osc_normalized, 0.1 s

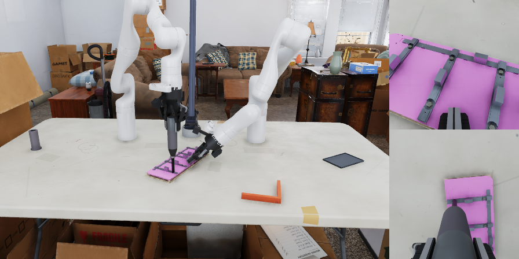R 473 -43 215, 0 0 -100, -55 -84 0, 38. L 388 24 40, -10 -74 -67, -99 14 -1, 0. Camera 1581 91 585, -94 -4 -33, -5 100 0

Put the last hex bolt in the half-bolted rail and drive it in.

[0.000, 0.000, 0.000, 0.000, 0.000, 0.000, 0.33, 0.000, 0.000, 0.000, 0.000, 0.000, 0.000, 1.00]
